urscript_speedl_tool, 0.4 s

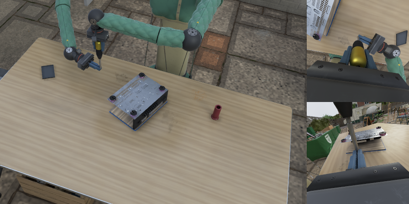R -228 1417 1427, 88 9 -47, -47 1 -88, 3. L -220 1252 1423, 1 100 1, -95 1 31, 37. Base. Camera 1554, 6 77 64, 100 -7 0

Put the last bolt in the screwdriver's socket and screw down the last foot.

speedl(in_tool([0.000, 0.000, 0.000, 0.00, 0.00, -0.01]), a=5) # right
rq_move(243) # right
speedl(in_tool([-0.002, -0.002, -0.019, 0.00, 0.00, 0.00]), a=5) # left
rq_move(252) # left
set_base([0.000, 0.000, 0.000])
